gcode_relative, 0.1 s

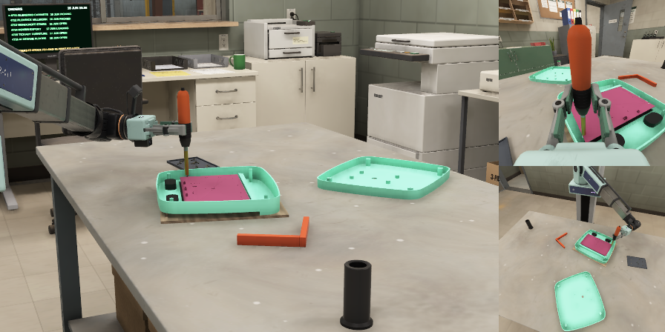R 619 422 151, 76 -65 2, -65 -76 0, 30. Base. Camera 56 -1239 473, 40 89 -23, 91 -41 -1

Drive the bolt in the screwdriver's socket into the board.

G91 G1 X-0.4 Y-0.2 Z-0.4 A0.0 B0.0 C0.0 S1.4
